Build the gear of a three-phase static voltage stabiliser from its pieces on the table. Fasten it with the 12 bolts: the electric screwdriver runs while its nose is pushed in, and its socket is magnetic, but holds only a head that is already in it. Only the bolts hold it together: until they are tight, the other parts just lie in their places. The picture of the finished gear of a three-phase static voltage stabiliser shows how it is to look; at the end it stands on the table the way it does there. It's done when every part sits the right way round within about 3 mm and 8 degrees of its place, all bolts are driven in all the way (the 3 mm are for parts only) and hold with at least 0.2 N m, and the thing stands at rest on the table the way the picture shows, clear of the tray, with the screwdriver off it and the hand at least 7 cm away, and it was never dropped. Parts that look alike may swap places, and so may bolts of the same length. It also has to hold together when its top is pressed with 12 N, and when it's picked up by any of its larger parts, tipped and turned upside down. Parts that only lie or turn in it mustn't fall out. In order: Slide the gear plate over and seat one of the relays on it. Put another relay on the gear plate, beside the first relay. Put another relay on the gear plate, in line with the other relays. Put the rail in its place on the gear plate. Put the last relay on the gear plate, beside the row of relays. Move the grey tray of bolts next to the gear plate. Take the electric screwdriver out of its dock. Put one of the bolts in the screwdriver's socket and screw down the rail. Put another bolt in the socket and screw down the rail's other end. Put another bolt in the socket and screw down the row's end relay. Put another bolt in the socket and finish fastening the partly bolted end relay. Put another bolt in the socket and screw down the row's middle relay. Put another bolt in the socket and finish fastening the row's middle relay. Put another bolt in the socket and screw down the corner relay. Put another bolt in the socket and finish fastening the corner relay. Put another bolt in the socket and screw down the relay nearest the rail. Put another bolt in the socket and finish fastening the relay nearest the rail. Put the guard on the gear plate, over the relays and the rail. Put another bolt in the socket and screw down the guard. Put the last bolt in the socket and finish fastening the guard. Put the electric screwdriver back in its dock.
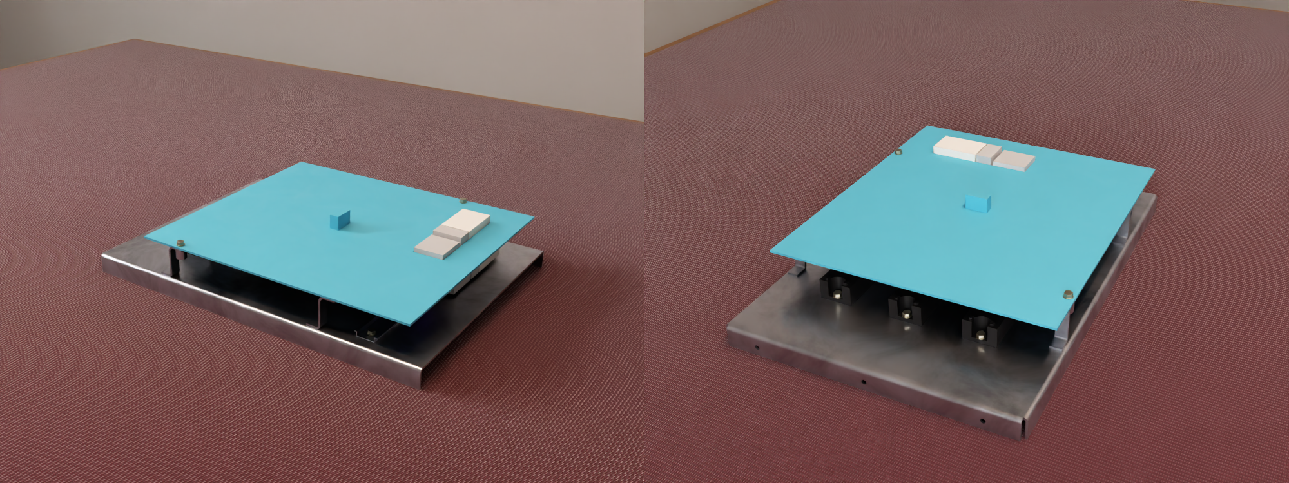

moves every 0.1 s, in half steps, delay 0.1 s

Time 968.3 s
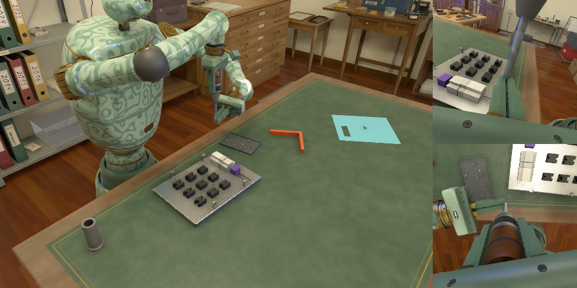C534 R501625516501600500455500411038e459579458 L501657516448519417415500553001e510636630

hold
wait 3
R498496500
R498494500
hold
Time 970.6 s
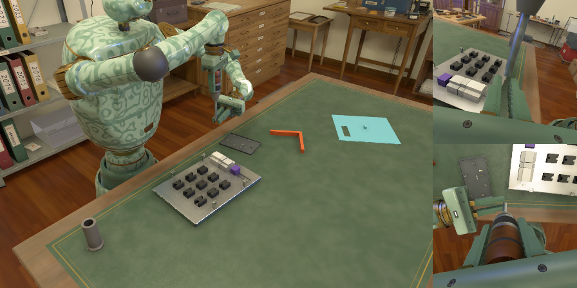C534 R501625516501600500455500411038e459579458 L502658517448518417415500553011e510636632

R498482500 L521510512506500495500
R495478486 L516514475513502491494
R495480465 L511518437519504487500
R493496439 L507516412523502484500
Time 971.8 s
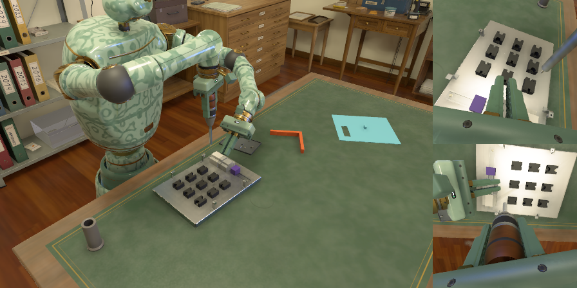C534 R496631476501600500455500411038e438583429 L508668472455565439420500559006e519621572

R489522411 L501528432517502487500
R491524413 L498538456
R489526415 L492542475502498496500
R488528421 L491536489
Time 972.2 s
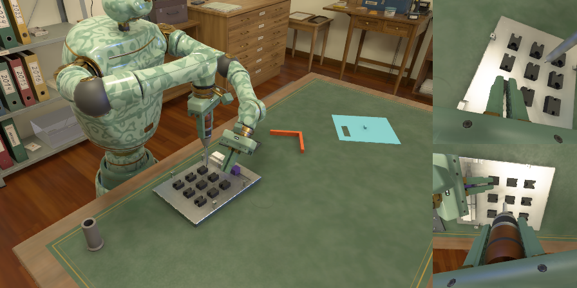C534 R493637456501600500455500411038e427587421 L508676459458574447420499561006e512622556

R488530431 L494522496
R490538455 L496510498
R496544480
R498536496
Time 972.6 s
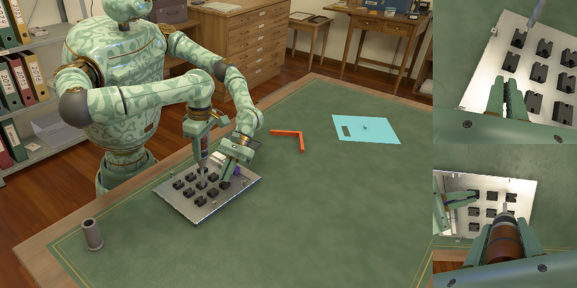C534 R491646443501600500455500411038e422592418 L507680458459574446420499560006e510624555

R500522502
R500508502
hold
hold
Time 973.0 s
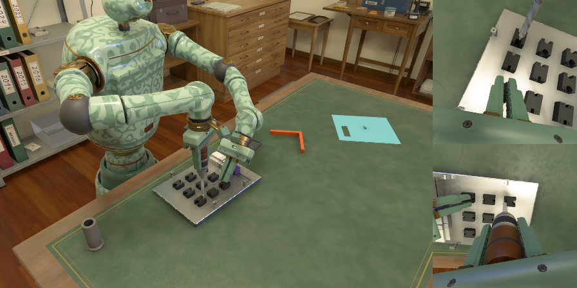C534 R491651442501600500455500411038e422594418 L507680458459574446420500560006e510624555

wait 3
L500502502
L500506502
L498508500
L498508500
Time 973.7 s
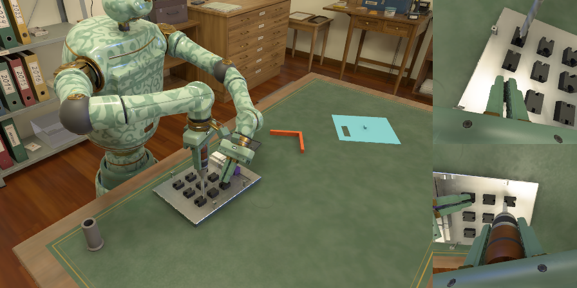C534 R491651442501600500455500411038e422594418 L507682458459574446420499560006e510624555

L498508500
L500506502
L500506502
hold
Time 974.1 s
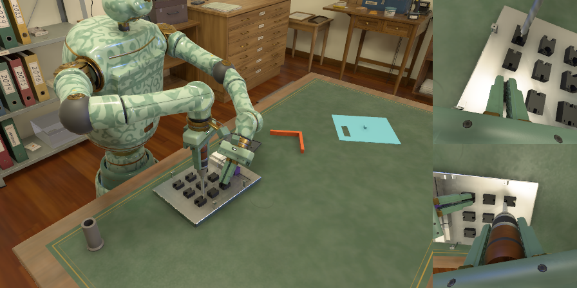C534 R491651442501600500455500411038e422594418 L507683458459574446420500560006e510625555

hold
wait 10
R500500500
R500504500
R502506500
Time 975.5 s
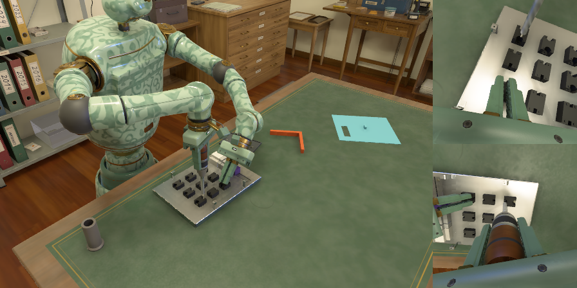C534 R491652442501600500455500411038e423594418 L507683458459573446420500560006e510625555

R502506500
R502506500
R500506500
R500506502
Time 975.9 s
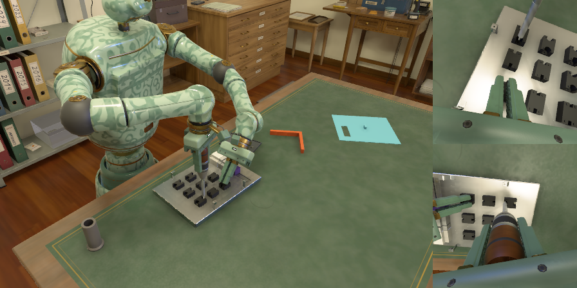C534 R491654442501600500455500411038e423595418 L507683458459573446420500560006e510625555

R498506502
R498506502
R500504500
R502504500
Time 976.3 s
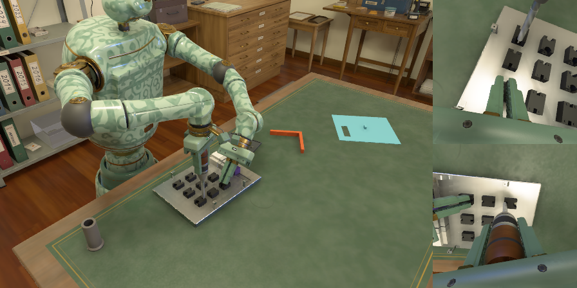C534 R491655442501600500455500411038e423596418 L507683458459573446420500560006e510625555

R500506500
R500506500
R500504500
R500506500
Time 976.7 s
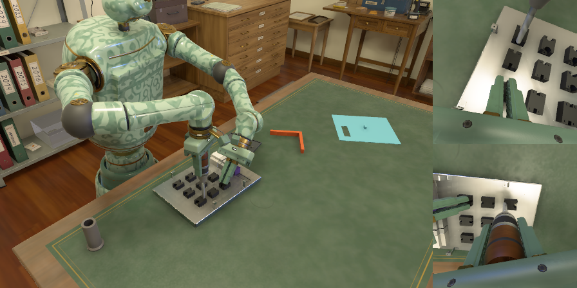C534 R491657442501600500455500411038e423597418 L507683458459574446420500560006e510625555

R500498500 L500500500500500500500
R500496500
hold
hold
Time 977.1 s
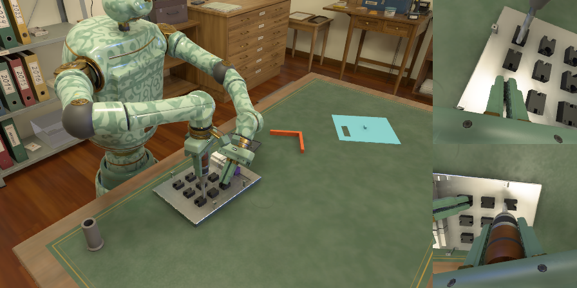C534 R491657442501600500455500411038e423597418 L507683458459573446420500560006e510625555

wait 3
R500498502
R500502502
R500506502
hold
R500506500
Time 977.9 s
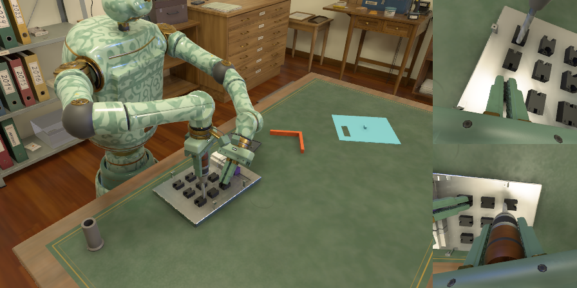C534 R492657442501600499455500411038e423597418 L507683458459573446420500560006e510625555

R500506500
hold
R500506500
hold
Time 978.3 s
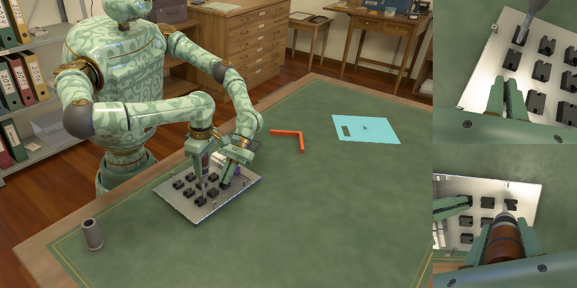C534 R492658442500600499455500411038e424597418 L507683458459573446420500560006e510625555

R500506502
R500508502
hold
R500506500
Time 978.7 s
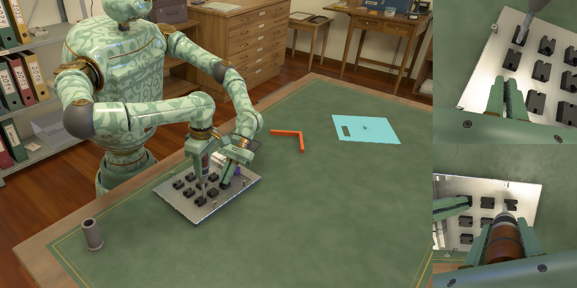C534 R492658442500600499455499411038e424597418 L507683458459573446420500560006e510625555

hold
hold
hold
R500508500
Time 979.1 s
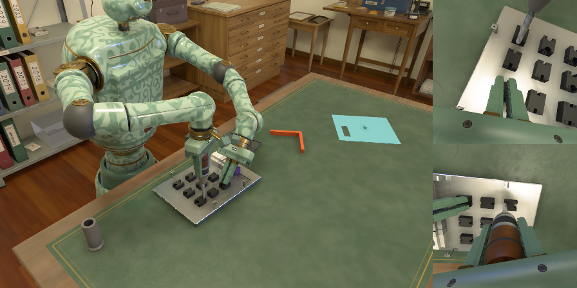C534 R492658442500600499455499411038e424597418 L507683458459573446420500560006e510625555

hold
hold
hold
hold
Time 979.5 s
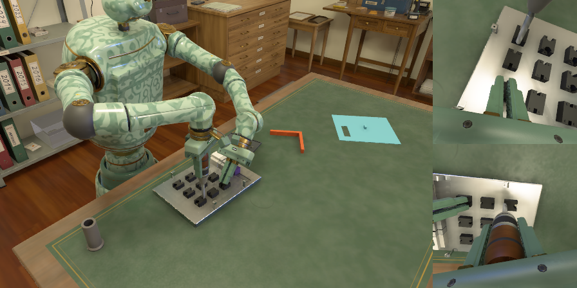C534 R492658442500600499455500411038e424598418 L507683458459573446420500560006e510625555

Re496518498
hold
L500504500
L500508500
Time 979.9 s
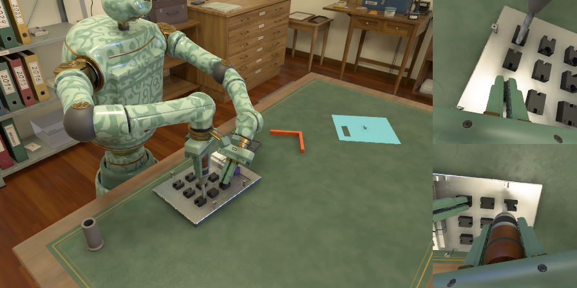C534 R492658442500600499455500411038e424599418 L507683458459573446420500560006e509625555

R500506502 L500510500
R500508500 L500512500
hold
hold
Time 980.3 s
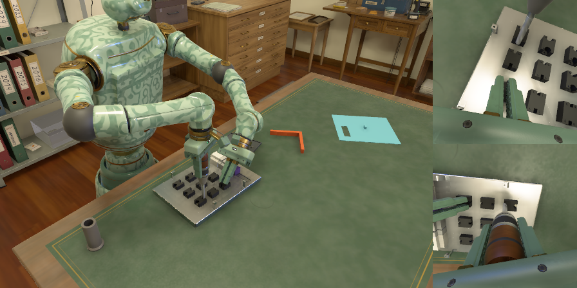C534 R491659442501600499455500411038e423600418 L507683458459573445420500560006e509625555

L500510500
hold
R500508500
hold
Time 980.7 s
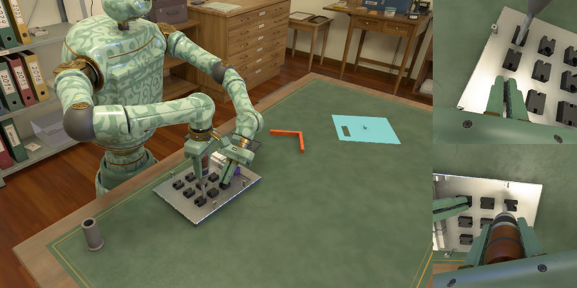C534 R491659442501600499455500411038e423600418 L507683458459573445420500560006e509625555

hold
hold
L498512500
hold
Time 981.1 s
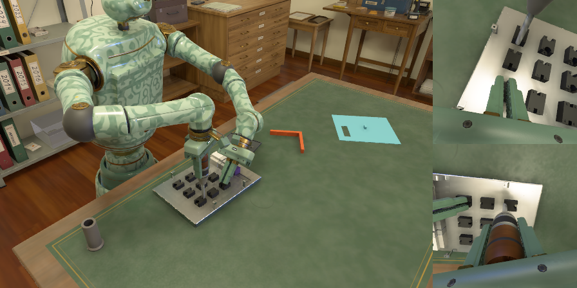C534 R491659442501600499455500411038e423600418 L507683458459573445420500560006e509625555

hold
R502508500 L500510500
hold
hold
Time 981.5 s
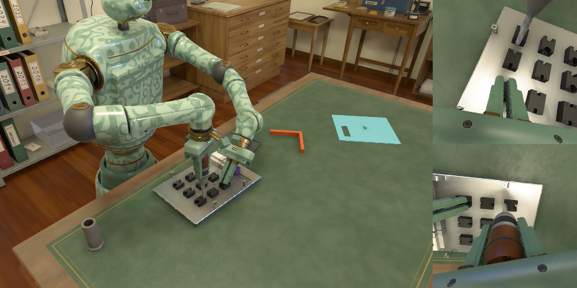C534 R492659442500600499455500411038e424600418 L507683458459573445420500560006e509625555

L498512500
hold
hold
hold
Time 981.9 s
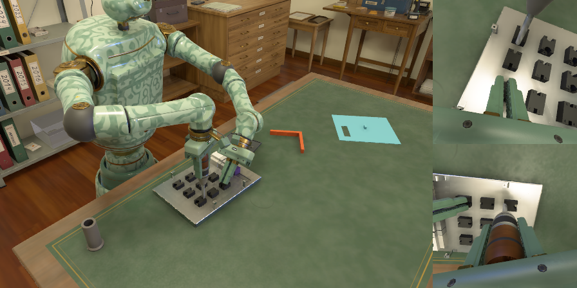C534 R492659442500600499455499411038e424600418 L507683458459573445420500560006e509625555

hold
hold
Re496516498 Le498512500
hold
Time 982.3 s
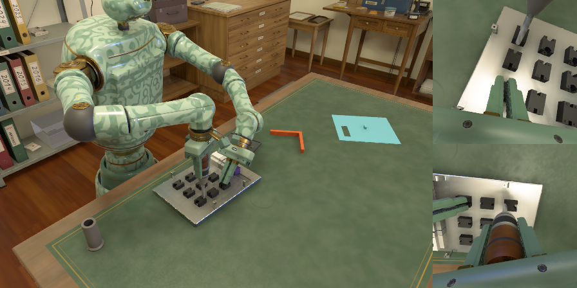C534 R492659442500600499455499411038e424601418 L507683458459573445420500560006e509626555

R500508500
R500504500
R500496500
R502484502
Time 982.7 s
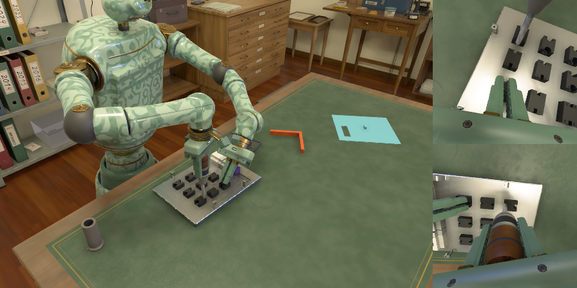C534 R491658442501600499455500411038e423601418 L507683458459573445420500560006e509626555

R502470502
R502450502
R498444498
R498452496 L500508502
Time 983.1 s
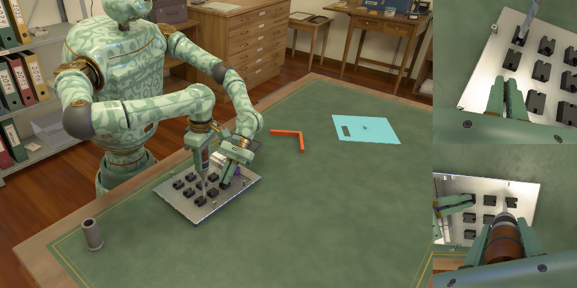C534 R492649443501600500455500411038e423596418 L507683458459573445420500560006e509626555

R500466496 L504500506
R502480498 L507484513
R500490502 L511462519502498500500
L512452529508492503500
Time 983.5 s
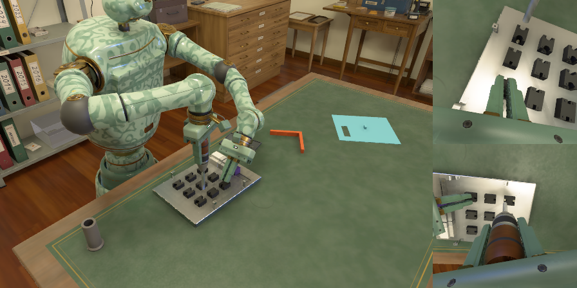C534 R492645442501600500455500411038e423594418 L509679460459574446420499559006e512624558

L516462549520478506500
L519476568529464508500
L520490578535456511500
L520500582539450513500
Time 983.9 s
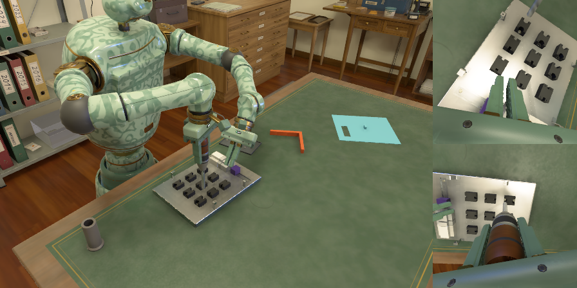C534 R492645442501600500455500411038e423594418 L513673473468582452408485536006e520614570

L517502584541446511500
L517500586539446509500
L519504586538444507500
L519508586538442505500
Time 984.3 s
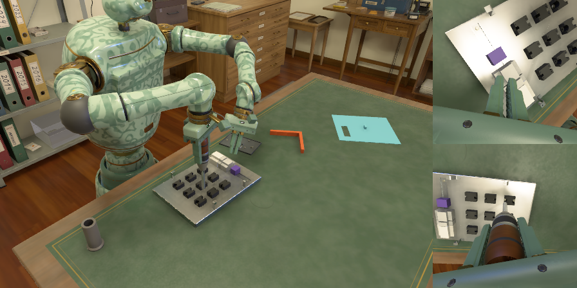C534 R492645442501600500455500411038e423594418 L517674491479592466404474490006e523605580

L519512588536440501500
L519514590532440499500
L521514588530440496500
L523516584529438494500
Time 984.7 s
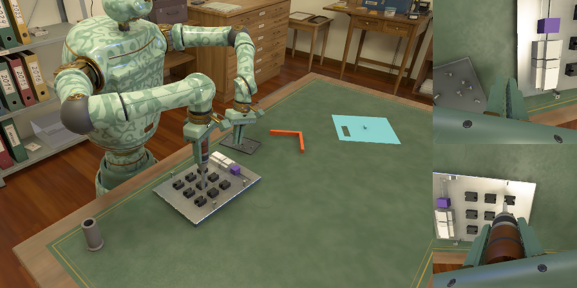C534 R492645442501600500455500411038e423594418 L522677511491598483420483442006e525598588

L524518580527440492500
L520524572525448492500
L512536549516466495500
L504540526508482497500
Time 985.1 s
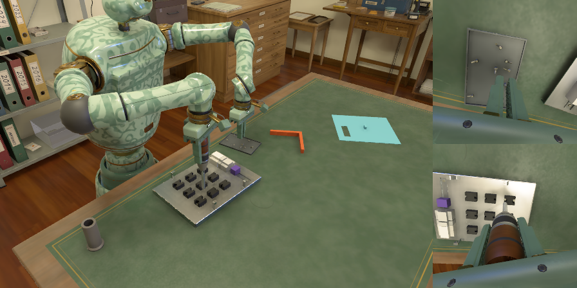C534 R492645442501600500455500411038e423594418 L527683525500600497447498416006e525597592

L501532512504492498500
L498520506
L498508502
hold
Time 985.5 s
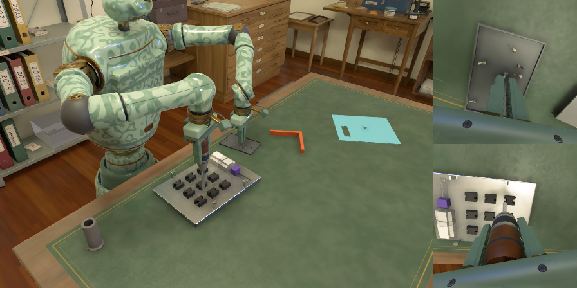C534 R492645442501600500455500411038e423594418 L527688527500600499450499414006e525600592

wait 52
L498500502
L496504504
L496508506
L498510504
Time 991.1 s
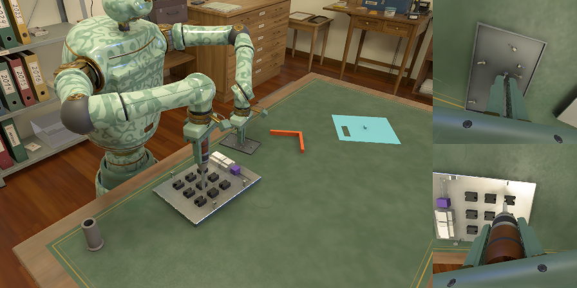C534 R492645442501600500455500411038e423594418 L526689527500600499449500414006e525601592

L498508502
L498508500
L500508502
L500508502
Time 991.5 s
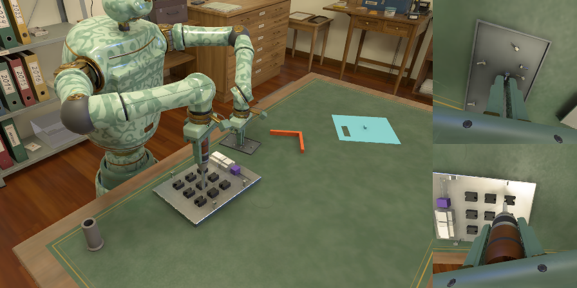C534 R492645442501600500455500411038e423594418 L526691527500600499450500414006e525602592

L500508502
L498498500
hold
hold
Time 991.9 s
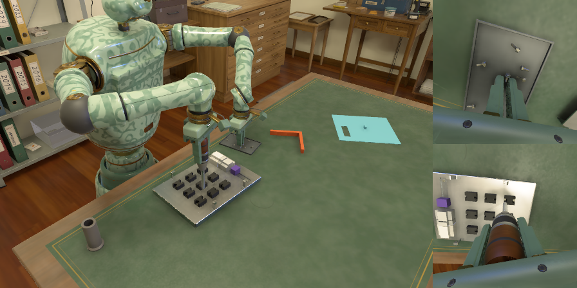C534 R492645442501600500455500411038e423594418 L526691527500600499450500414006e525602592

hold
L500498502
hold
L500500502500500500494
hold
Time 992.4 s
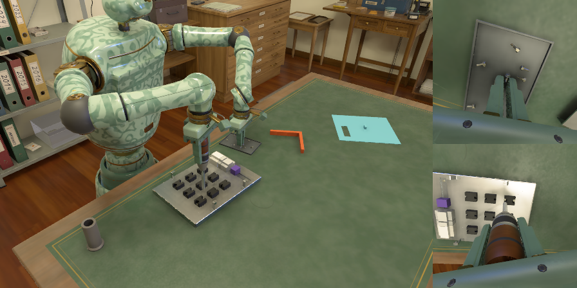C534 R492645442501600500455500411038e423594418 L526691527500600499449499414006e525602592

L498498500
hold
hold
hold
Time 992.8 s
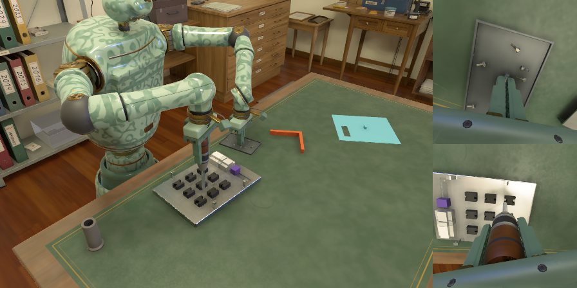C534 R492645442501600500455500411038e423594418 L526691527500600499449500414002e525602592

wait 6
R499494508 L498494502
R500490520 L498484502
R503486540 L498470502
R507480565 L498454502498504500500
R512474581 L490450497488514503500
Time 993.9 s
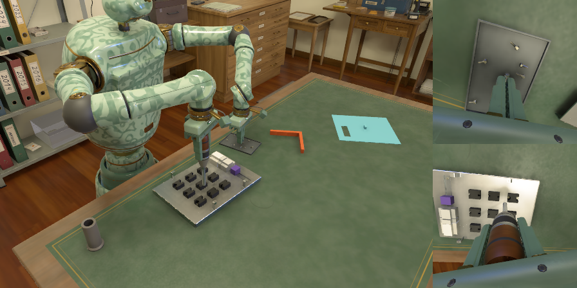C534 R493643448501600500455500411038e427593420 L526687528500600499449499414002e525599594

R513472589 L483458493475528508500
R511474591 L479470488467540511500
R511472589 L473476486461546511500
R509472589 L469480483457548511500
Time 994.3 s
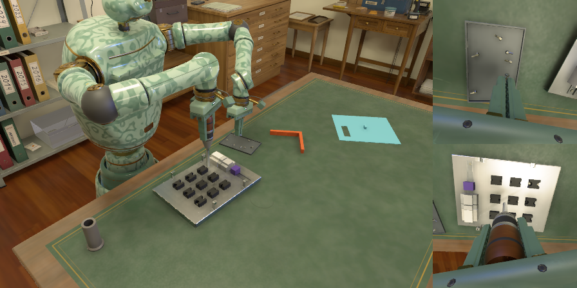C534 R496638468501600499455500411038e438590427 L522678525492598480431480431002e525600606

R507472593 L469482483453548508500
R507474593 L471484486452546504500
R509478591 L471482488448544500500
R507478589 L471482488446542498500
